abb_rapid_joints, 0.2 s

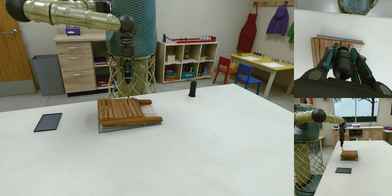R joints 93 36 81 126 87 83 88, 552 -23 217, 0 0 -100, -2 100 0, 35. Torso joints 709. Base. Camera 1463 4 517, -89 8 -45, 8 100 2
MoveAbsJ [92.5,36.1,81.2,125.6,87.5,83.0,88.1], vmax, fine, tool0;
g_MoveTo 35.2;
Set_torso [708.7];
Set_base [0.0,0.0,0.0];

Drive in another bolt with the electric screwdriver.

MoveAbsJ [92.8,36.1,81.0,125.5,87.6,82.9,62.7], vmax, fine, tool0;
g_MoveTo 25.3;
